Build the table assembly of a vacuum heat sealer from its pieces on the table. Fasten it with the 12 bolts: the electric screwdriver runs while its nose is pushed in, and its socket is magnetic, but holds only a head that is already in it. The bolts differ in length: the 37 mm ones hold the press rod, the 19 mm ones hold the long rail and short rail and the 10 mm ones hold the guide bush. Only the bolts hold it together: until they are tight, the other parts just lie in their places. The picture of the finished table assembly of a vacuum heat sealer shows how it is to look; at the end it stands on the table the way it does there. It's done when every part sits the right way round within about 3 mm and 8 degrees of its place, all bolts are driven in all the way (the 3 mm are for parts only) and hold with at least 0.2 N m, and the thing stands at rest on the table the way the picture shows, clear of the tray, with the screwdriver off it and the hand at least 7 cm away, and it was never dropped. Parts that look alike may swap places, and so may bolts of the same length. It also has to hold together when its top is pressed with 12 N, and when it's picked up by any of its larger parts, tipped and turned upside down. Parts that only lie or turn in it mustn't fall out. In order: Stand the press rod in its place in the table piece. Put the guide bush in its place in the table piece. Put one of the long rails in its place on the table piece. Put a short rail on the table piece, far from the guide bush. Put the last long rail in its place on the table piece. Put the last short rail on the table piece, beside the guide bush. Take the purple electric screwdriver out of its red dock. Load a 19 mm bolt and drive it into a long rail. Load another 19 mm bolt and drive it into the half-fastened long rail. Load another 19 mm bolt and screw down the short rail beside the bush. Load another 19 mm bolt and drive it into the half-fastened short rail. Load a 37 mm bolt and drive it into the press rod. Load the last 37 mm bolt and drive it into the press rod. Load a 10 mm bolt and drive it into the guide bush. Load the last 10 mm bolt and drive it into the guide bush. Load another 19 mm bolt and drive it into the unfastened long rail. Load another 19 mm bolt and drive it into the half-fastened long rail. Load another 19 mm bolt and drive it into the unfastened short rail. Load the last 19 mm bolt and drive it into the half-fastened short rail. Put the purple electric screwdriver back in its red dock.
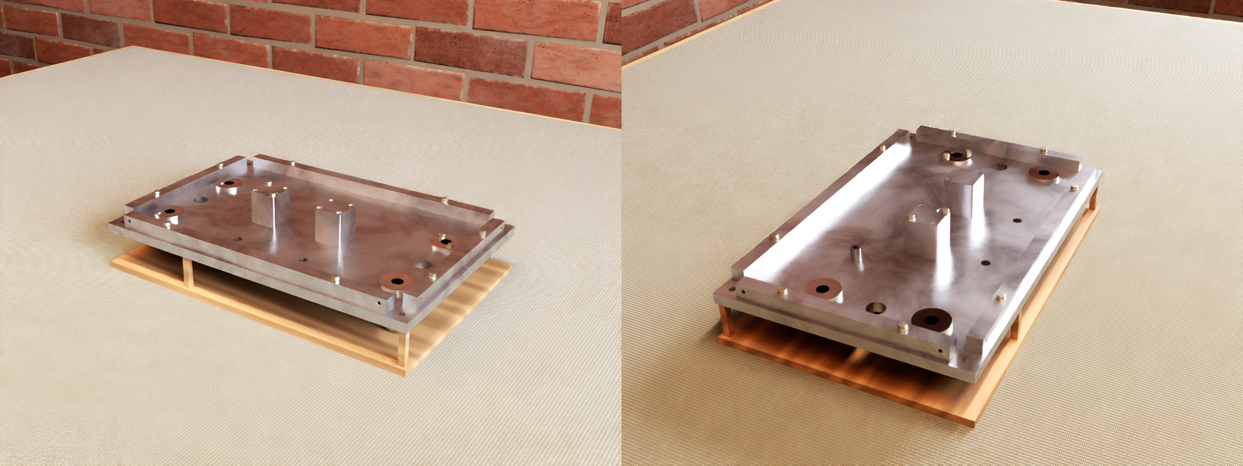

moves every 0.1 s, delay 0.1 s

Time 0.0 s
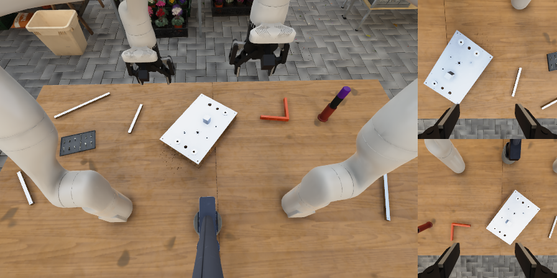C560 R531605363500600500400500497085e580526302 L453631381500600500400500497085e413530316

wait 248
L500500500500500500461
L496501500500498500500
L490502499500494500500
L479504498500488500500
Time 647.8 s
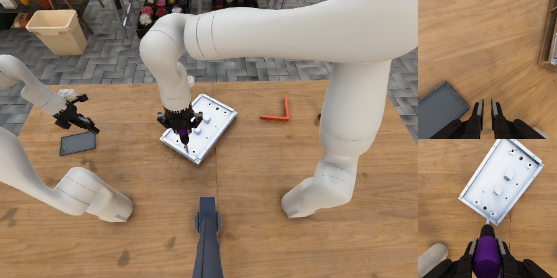C560 R478642338499600502600501503031e548533312 L376681359531595496592469475012e360545313

L448507486496480521500
L449507486497480521500
L450508487499480520500
L455510489500481518500
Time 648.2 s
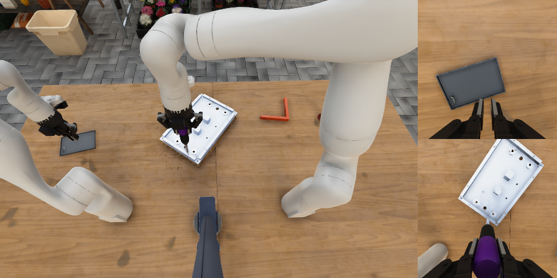C560 R478642338499600502600501503031e548533312 L354684353505600497600495506012e370540315

L462513490501484516500
L473516493501489512500
L483518496500494508500
L492516498500497505500
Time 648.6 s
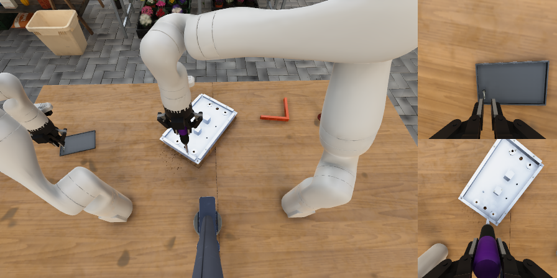C560 R478642338499600502600501503031e548533312 L342690350489599497596511524012e372541322

L497513500
L500508500
L501504501
hold
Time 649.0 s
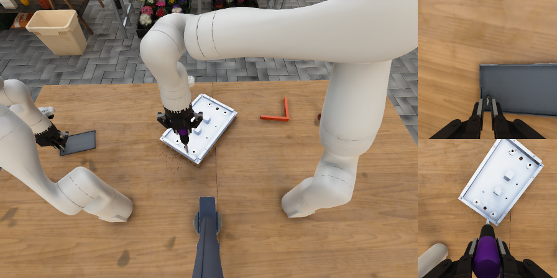C560 R478642338499600502600501503031e548533312 L341694349487599497596513525012e372543325

hold
hold
hold
hold
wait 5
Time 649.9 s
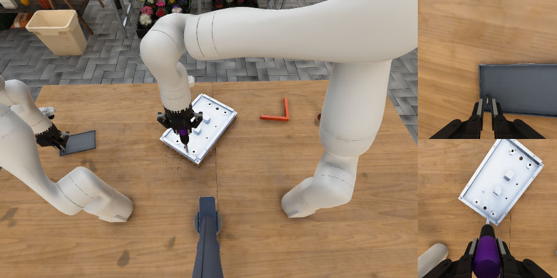C560 R478642338499600502600501503031e548533312 L341694350487599497596514525012e372543326

hold
hold
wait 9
R500501500
R500503500
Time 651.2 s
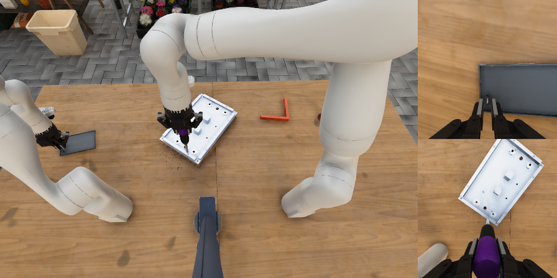C560 R478642338499600502600501503031e548533312 L341694350487599497596514525012e372543326

R501504500
R500503500
hold
R500502500
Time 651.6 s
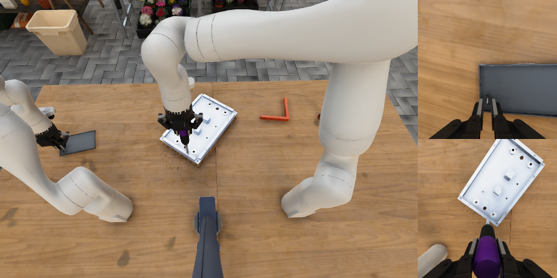C560 R478644338499600502600501503031e547533313 L341694350487599497596514525012e372543326

R500502500
R500504500
R500505500
R500504500
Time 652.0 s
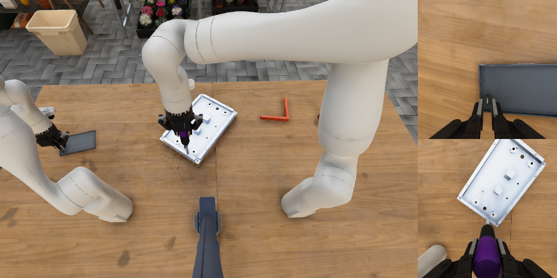C560 R478646338499600502600501503031e547533313 L341694349487599497596514525012e372543326

R500502500
R500502500
hold
R500501500
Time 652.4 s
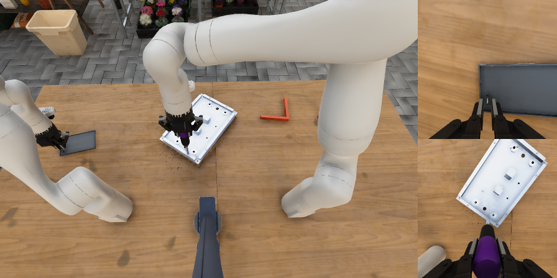C560 R478647338499600502600501503031e546534313 L341694349487599497596514525012e372543326

R500499500
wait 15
R500501499
R500503499
R500504499
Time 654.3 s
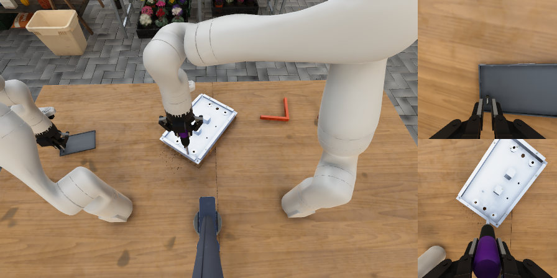C560 R478647338499600502600501503031e546534313 L341694350487599497596514525012e372543326

R500505500
hold
R500505500
hold
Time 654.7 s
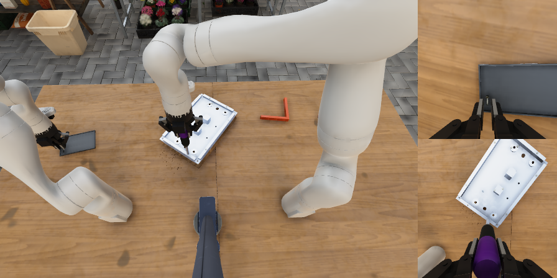C560 R478647338500600502600500503031e546534313 L341694350487599497596514525012e372543326

hold
hold
hold
hold
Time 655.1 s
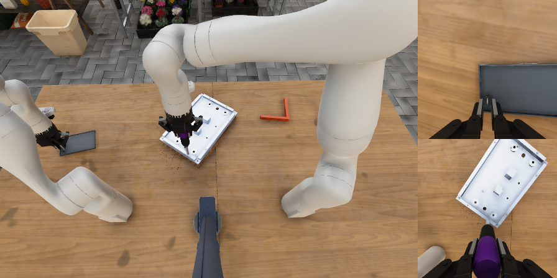C560 R478647338500600502600500503031e546534313 L341694350487599497596514525012e372543326

hold
hold
hold
R500505500
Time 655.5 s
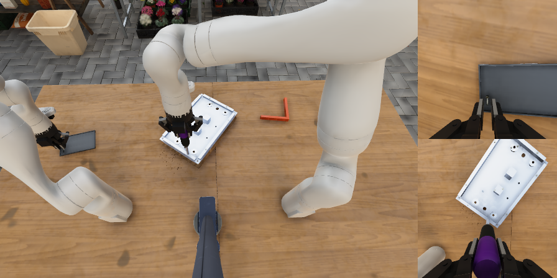C560 R478647338500600502600500503031e546534313 L341694350487599497596514525012e372543326

hold
hold
hold
R500505500
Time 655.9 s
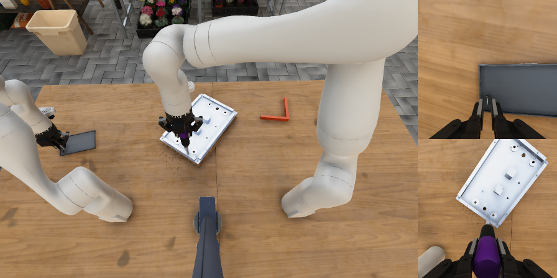C560 R478647338500600502600500503031e546534313 L341694350487599497596514525012e372543326

hold
hold
R500505499
hold
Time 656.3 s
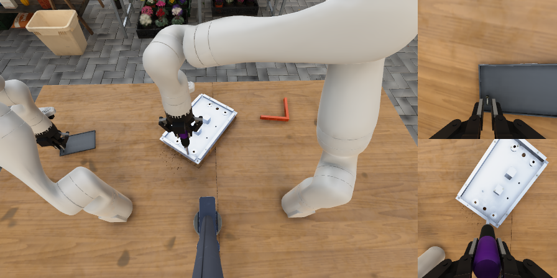C560 R478648338500600502600500503031e546534313 L341694350487599497596514525012e372543326

hold
hold
hold
hold
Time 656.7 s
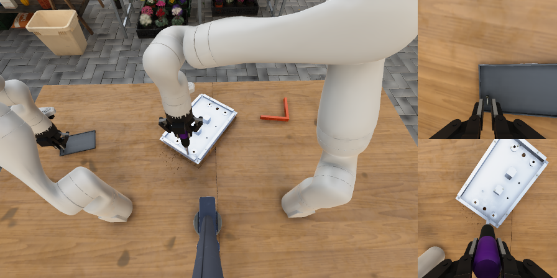C560 R478648338500600502600500503031e546534313 L341694350487599497596514525012e372543326

R500505500
hold
hold
hold
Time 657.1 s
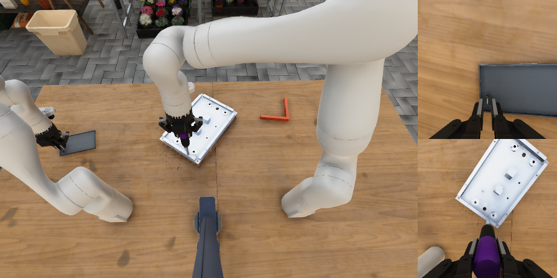C560 R478648338500600502600500503031e545534313 L341694350487599497596514525012e372543326

hold
R500505500
hold
hold
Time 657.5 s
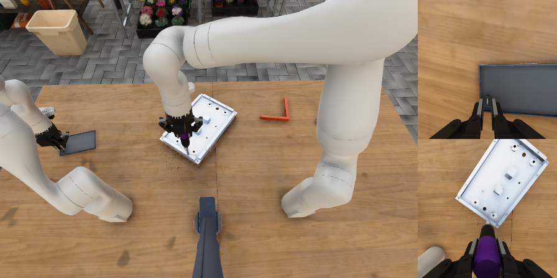C560 R478648338500600502600500503031e545534313 L341694350487599497596514525012e372543326

hold
hold
hold
hold
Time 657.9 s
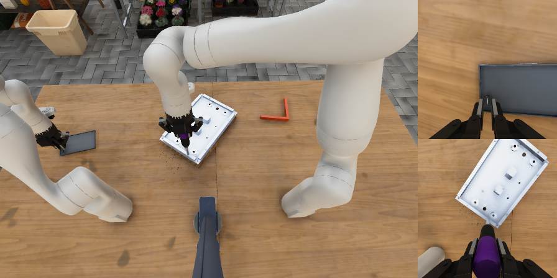C560 R478648338500600502600500503031e545534313 L341694350487599497596514525012e372543326

hold
hold
hold
R500505500
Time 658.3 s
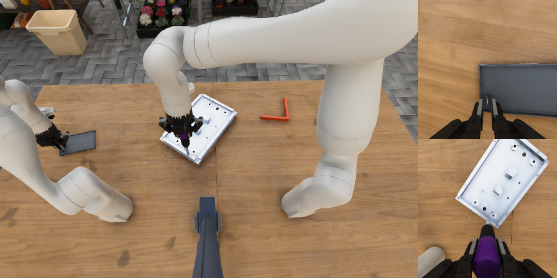C560 R478648338500600502600500503031e545534313 L341694350487599497596514525012e372543326

hold
hold
hold
hold
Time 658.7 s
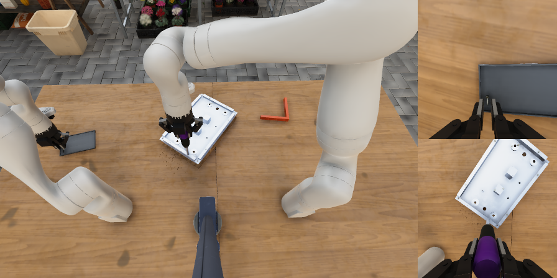C560 R478649338500600502600500503031e545534314 L341694350487599497596514525012e372543326

R500505500
L500501500
L499504502500499500500
L499507503500497500500
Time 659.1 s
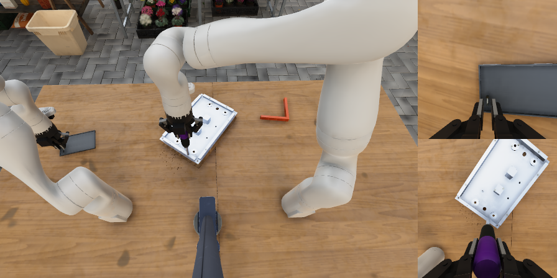C560 R478649338500600502600500503031e545534314 L341694350487599497596513525012e371544326

L499508503
L500507501
R500504500 L500506500500500499500
L500504500
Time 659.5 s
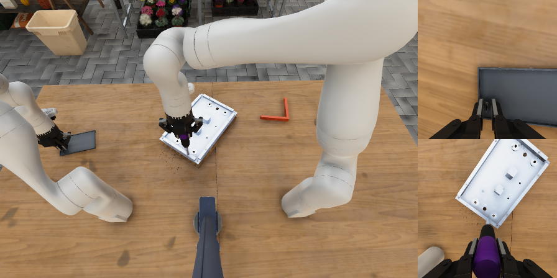C560 R478649338500600502600500503031e545534314 L341697351488599496595513527012e370546329

R501505500 L500503500501500498500
L501502501501500496500
L502502501501500495500
R500505500 L503502501501500495500
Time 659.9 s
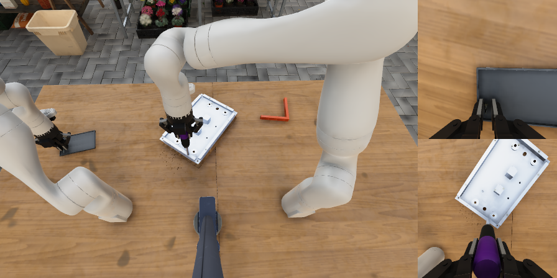C560 R478649338499600502600501503031e545534314 L341698351492600498596509528012e366546326

L505503501502500494500
L505502501502500493500
hold
hold
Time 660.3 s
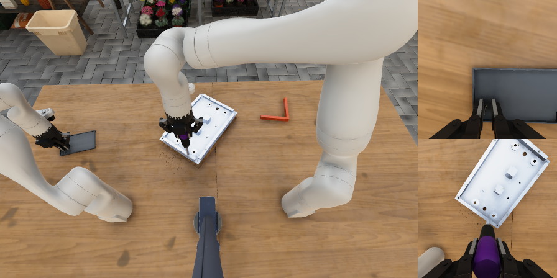C560 R478649338500600502600500503031e545534314 L343698351499600500596501528012e361548321

R500506499
L500500500500500500495
hold
R501506500
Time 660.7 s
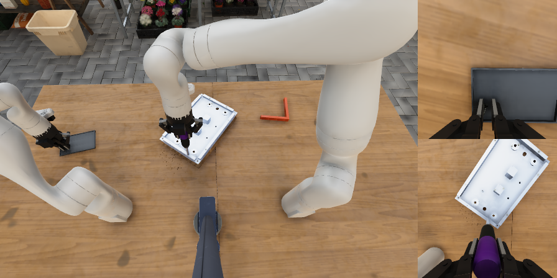C560 R478649338500600502600500503031e545534314 L343698351499600500596501528006e360548321

hold
L499500500500500500503
hold
L500500500
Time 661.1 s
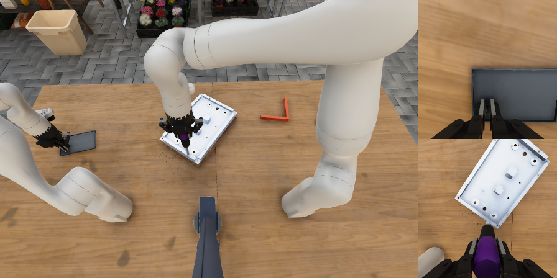C560 R478649338499600502600500503031e545534314 L342698351499600500596501528009e360548321

L501498499
L501496499
L501495497
L502496494
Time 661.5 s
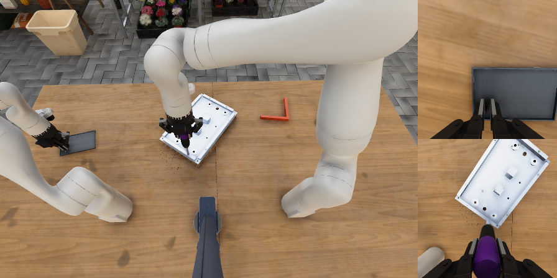C560 R478649338499600502600500503031e545534314 L343697351499600500596501528009e361547320

L503497492
L502499492
L501500495
hold
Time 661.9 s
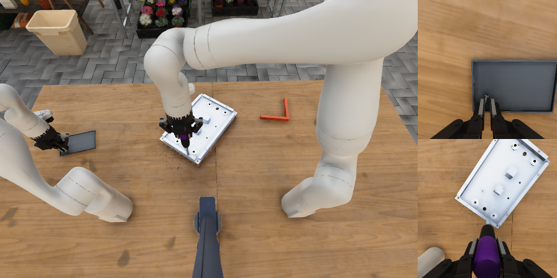C560 R478649338499600502600500503031e545534314 L344696348499600500596501528009e362546318

hold
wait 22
L500500500500501500500
L499500500500502500500
L499501500500503500500
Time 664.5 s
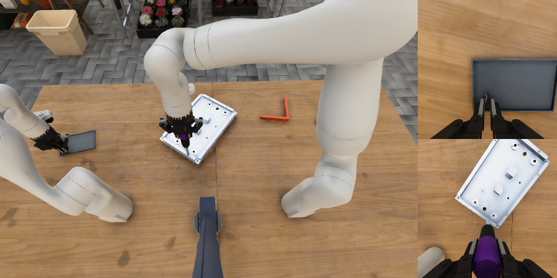C560 R478649338499600502600500503031e545534314 L344696348499600500596501526009e362546318

L499504500
L499505500500502500500
L500505500
L500504501
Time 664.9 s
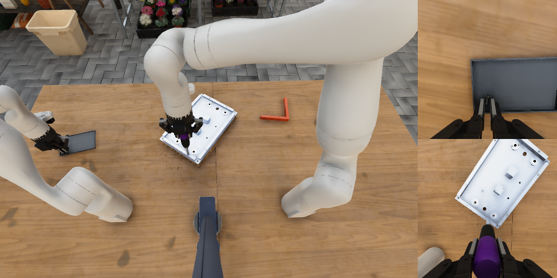C560 R478649338499600502600500503031e545534314 L343698348499600500597501524009e361547319

L501503500
hold
L500501500500500500491
hold
L500501499
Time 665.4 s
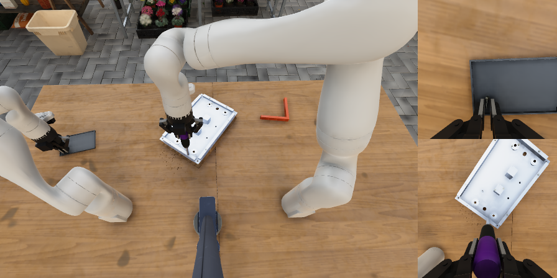C560 R478649338499600502600500503031e545534314 L343698348499600500597501523002e360547319

hold
hold
hold
hold
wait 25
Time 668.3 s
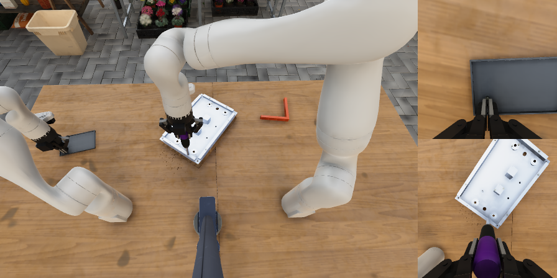C560 R478649338499600502600500503031e545534314 L343698348499600500597501523002e360547319

R500504500 L500498500
R500502499 L500493500500500499500
R500497499 L503485501500502498500
R500491500 L508479502500504497500
R500483503 L518478506500508494500
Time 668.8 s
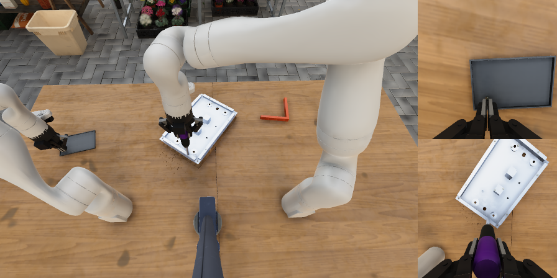C560 R478648338499600502600501503031e546534313 L345693348501600500598499521002e362544315

R500472508 L529480508500512490500
R502471518 L541485511501517486500
R504474529 L550490514502520483500
R505477541 L554493516504521481500
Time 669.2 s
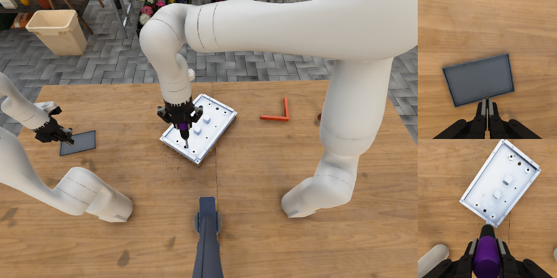C560 R479637345499600502600501503031e549533314 L360686353518598499598482498002e361544310

R506481548 L554493516505521481500
R507484552 L554492516506521481500
R507484554 L554492516508521480500e468525501
R506483551 L554493515509520480500
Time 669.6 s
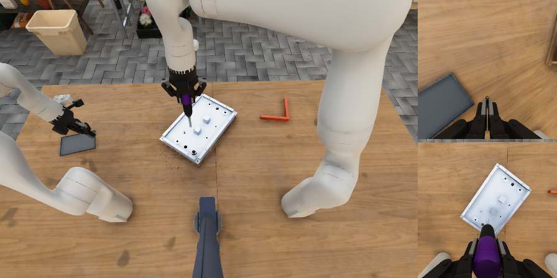C560 R481629366499600502600501503031e547536322 L383682359542591497585459466002e351551310

R506483548 L554493516510519480500
R505486539 L554492516512518480500
R504489530 L554491516513517480500e466541510
R502494517 L554491516514516481500
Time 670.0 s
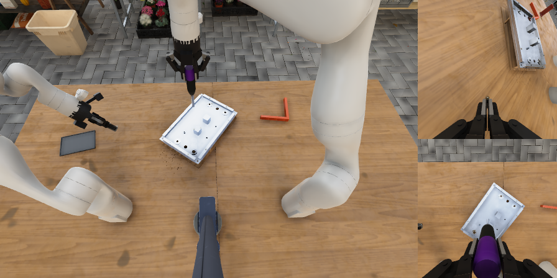C560 R484623383499600501600501503031e544540331 L405679366565576497559447439002e338565313

R501497508 L554491517515516481500
R500499502 L553492517516515481500
L552492516516513480500
L553492516517512480500
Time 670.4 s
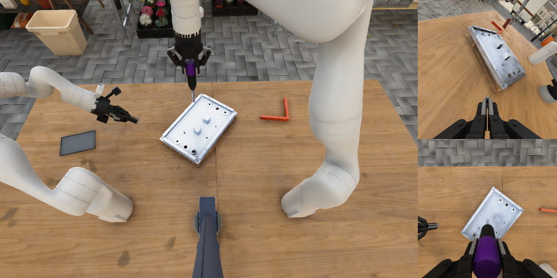C560 R484623386499600502600501503031e544541332 L427676373582557495529452417002e327586322

L553492516519511481500
L553491516519509481500
L552490516519507481500
L552490515519506481500
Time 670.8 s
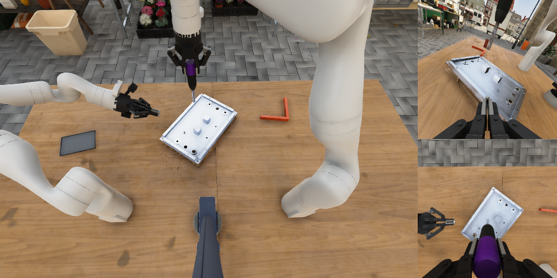C560 R484623385499600502600501503031e544541332 L450672380594534495505472404002e323614334

L551491514519505482500
L549492511517504485500
L547494508513502488500
L540497504508500492500
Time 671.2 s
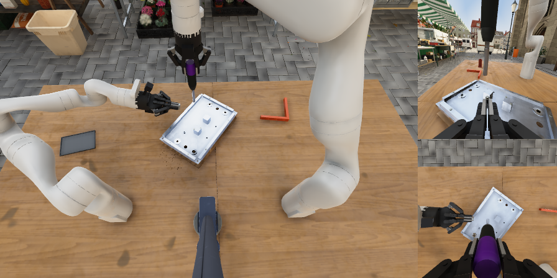C560 R484623385499600502600501503031e544541332 L470668385599514494494496400002e329640346

L531500501504500496500
L521501500
L514501499
L506501500
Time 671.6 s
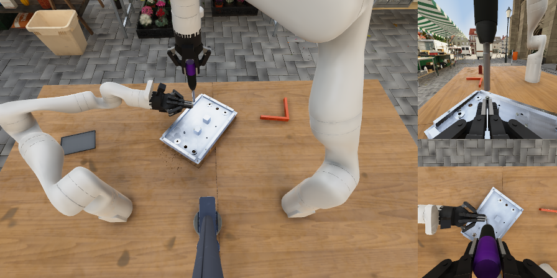C560 R484623385499600502600501503031e544541332 L480668386599511494494500400002e334646352

L502500499
hold
L500500500
hold
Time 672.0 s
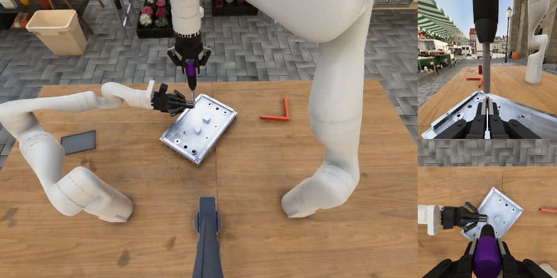C560 R484623385499600502600501503031e544541332 L481668386599511494494500400002e334646352

hold
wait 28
L500498500
L499495500
L499492500
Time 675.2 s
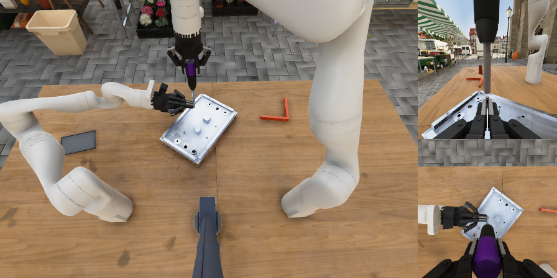C560 R484623385499600502600501503031e544541332 L481667386599511494494500400002e334645352

L499493500
L500494500
L500493500
L500492500
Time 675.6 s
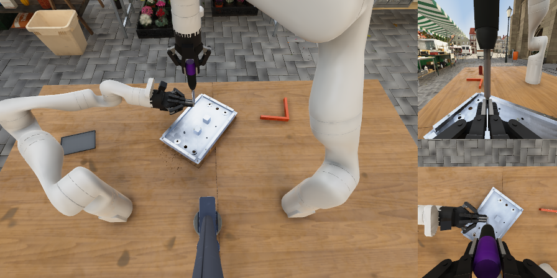C560 R484622386499600502600501503031e544541332 L481665386599512494494500400002e334643352

L500491499500500499500
hold
L501500499
L500504500
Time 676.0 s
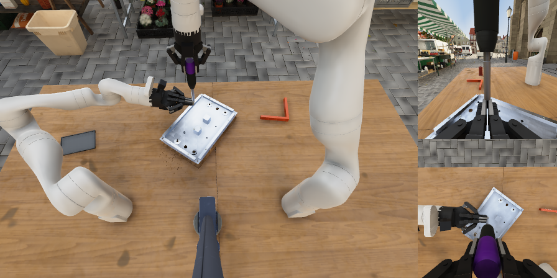C560 R484621385498600502600502503031e544540332 L481664386599512495495500400002e334641352

hold
L500501500
hold
hold
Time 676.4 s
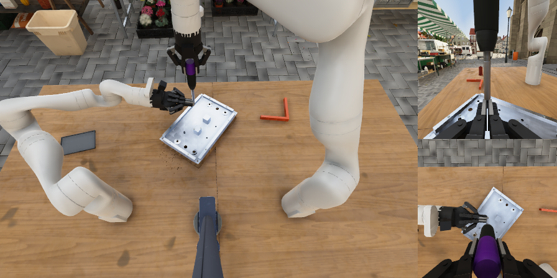C560 R484622385499600502600501503031e544541332 L481665386599511494494500400001e334643352

hold
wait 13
L500499500500500500514
L500499500500500500509
hold
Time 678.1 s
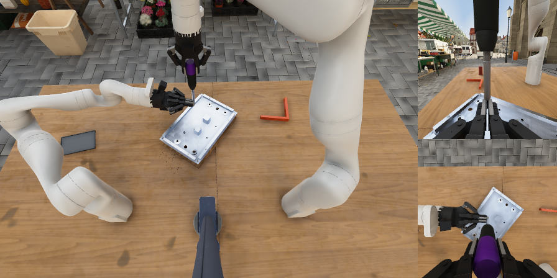C560 R484623386499600502600501503031e544541332 L481664385599511494494500400021e334642352

L499501501
hold
L498501501
L496500500
